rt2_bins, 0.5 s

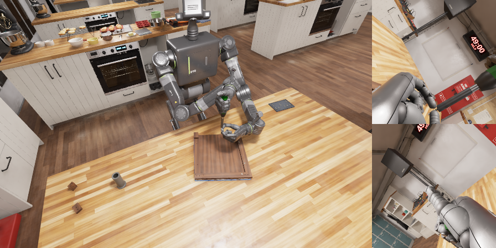R 546 -87 374, 99 -12 2, -12 -99 6, 0, tips 66 95 80, 22 41 73, 5 40 72, -11 37 70, -28 42 74. L 481 -90 194, -63 -76 19, -77 64 -2, 0, tips 17 -36 106, 19 -55 108, 6 -45 63, -10 -43 56, -22 -41 51. Base. Camera 1011 -471 850, -68 25 -69, 41 91 -7

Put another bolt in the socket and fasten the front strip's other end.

0 128 128 128 128 128 128 255 128 128 128 128 128 128 128 128 128 128 128 128 128 128 128 129 128 128 128 128 128 241 128 129 128 128 126 128 128 129 137 128 130 133 128 129 133 128 128 128
